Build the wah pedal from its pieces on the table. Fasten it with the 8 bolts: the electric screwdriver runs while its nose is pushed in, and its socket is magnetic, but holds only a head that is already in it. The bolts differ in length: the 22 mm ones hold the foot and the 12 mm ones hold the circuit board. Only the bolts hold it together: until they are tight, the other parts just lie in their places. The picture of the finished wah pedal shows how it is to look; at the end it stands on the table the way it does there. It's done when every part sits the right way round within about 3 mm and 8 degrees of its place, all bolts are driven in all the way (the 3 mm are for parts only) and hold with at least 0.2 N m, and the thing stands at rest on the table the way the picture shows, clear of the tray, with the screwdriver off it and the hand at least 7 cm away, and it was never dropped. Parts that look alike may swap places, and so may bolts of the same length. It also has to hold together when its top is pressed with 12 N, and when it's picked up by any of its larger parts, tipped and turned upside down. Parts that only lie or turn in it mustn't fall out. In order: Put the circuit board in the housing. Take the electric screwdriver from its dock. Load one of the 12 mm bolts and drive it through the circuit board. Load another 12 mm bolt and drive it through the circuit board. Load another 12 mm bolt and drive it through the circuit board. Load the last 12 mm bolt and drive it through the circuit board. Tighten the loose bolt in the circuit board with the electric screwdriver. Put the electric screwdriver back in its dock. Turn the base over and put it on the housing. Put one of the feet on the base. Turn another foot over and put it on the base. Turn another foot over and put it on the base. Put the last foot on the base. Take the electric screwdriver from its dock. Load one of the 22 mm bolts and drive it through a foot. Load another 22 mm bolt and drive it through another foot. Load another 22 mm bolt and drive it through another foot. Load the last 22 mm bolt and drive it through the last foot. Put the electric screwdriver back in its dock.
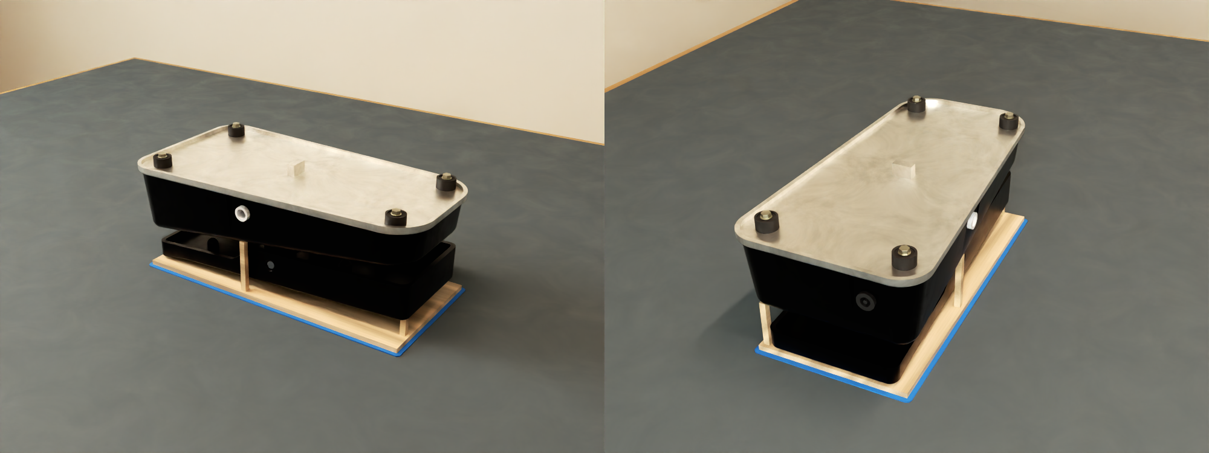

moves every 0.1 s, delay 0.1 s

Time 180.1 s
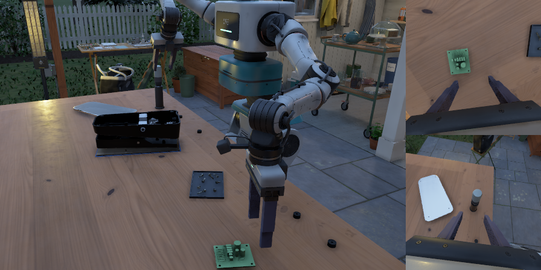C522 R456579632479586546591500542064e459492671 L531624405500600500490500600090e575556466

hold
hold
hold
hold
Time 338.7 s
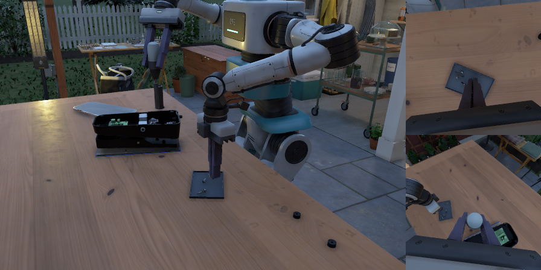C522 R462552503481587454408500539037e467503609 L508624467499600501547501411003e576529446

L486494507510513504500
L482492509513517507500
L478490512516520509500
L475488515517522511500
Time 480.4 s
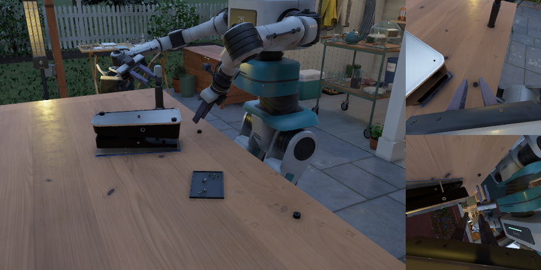C522 R450583591565521427573456552030e471552673 L496618569460581544563490577034e525530472

L502517506500516512500
L502512502499511508500
hold
hold
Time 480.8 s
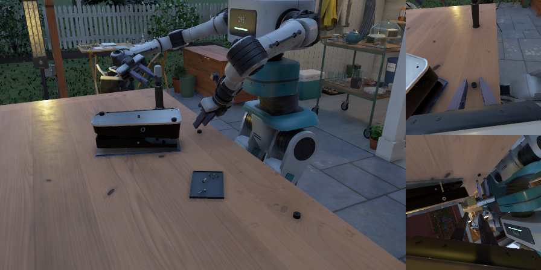C522 R450583591565521427573456552030e471552673 L497624572458575552578501563034e528539470

hold
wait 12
L500501500
L500503501
L500507502
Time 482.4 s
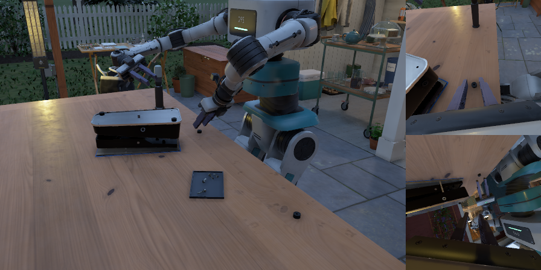C522 R450583591565521427573456552030e471552673 L497624572458575551578500563034e528539470

L498510503
L498511503
L498509502
L498507501
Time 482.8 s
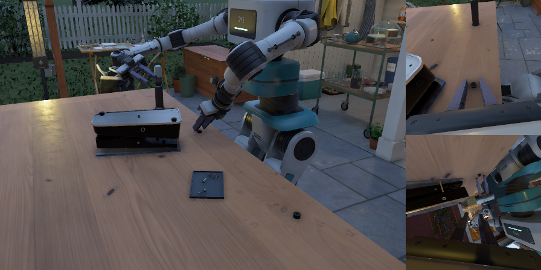C522 R450583591565521427573456552030e471552673 L496628573458575551578500563034e528542471

hold
hold
L500500500500500500466
L500500500
hold
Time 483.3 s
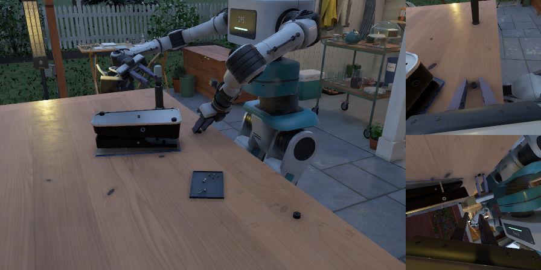C522 R450583591565521427573456552030e471552673 L496630573458575551578500563034e528544472

hold
hold
hold
hold
L501498500
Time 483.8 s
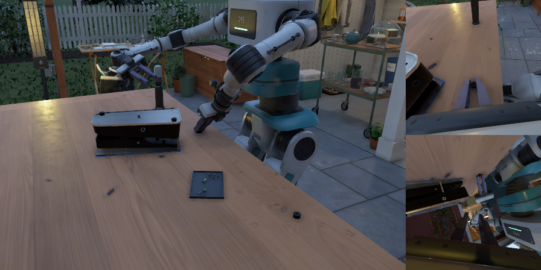C522 R450583591565521427573456552030e471552673 L496630573458575551578500563017e528544472

L501495500e499494500
L500490500
L500487500
L500487500
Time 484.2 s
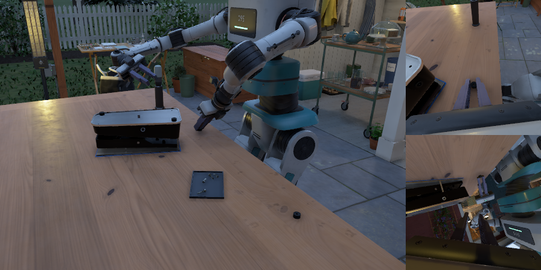C522 R450583591565521427573456553030e471551672 L496627573458575551578500563017e527542472

L500487500
L500492500
hold
hold
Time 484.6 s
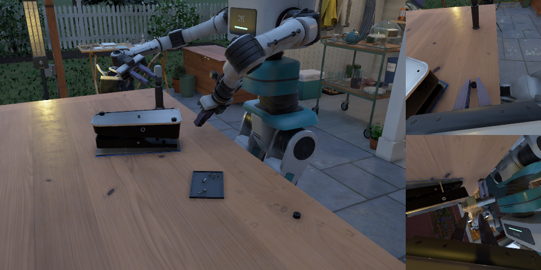C522 R450583591565521427573456553030e471552672 L496622573458575551578501563017e527538471

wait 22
L500499500502499499500
L500496499505499498500
L500493497508498497500
L499489496512496495500
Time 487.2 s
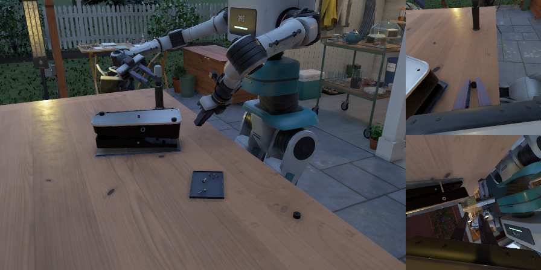C522 R450583591565521427573456552030e471552672 L496621573459573554577496564017e531538468

L499486494517495493500
L500483492521494491500
L499480489524492490500
L497478487526491491500
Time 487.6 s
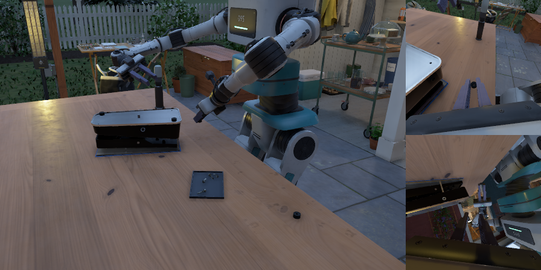C522 R450583591565521427573456552030e471552672 L496615570462561569569469565017e545539458

R501500497 L496478485526491491500
R503501492501500500504 L495479483526491491500
R507501485501500501500 L494480482526491492500
R511500478 L493480481526491492500
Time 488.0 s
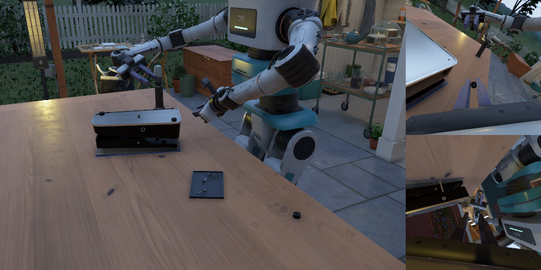C522 R451584589565521427573455552031e471552672 L494605563458537583554436556017e562544453

R514499469500501502500 L492480479526490492500
R516499461500501503500 L490481476526489493500
R518498457500502505500 L489482473526489493500
R519497456499503506500 L489482471526488493500
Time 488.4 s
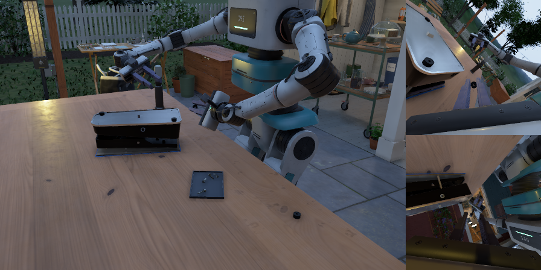C522 R456583577564523427574457552034e471553671 L491598554450513585539416536017e570548453

R520497456499503507500 L488482470526487494500
R520497456499504509500e496498494 L487482469525487494500
R519496454499505512500 L486484469525487494500
R519495452498506513500 L485486469525486493500
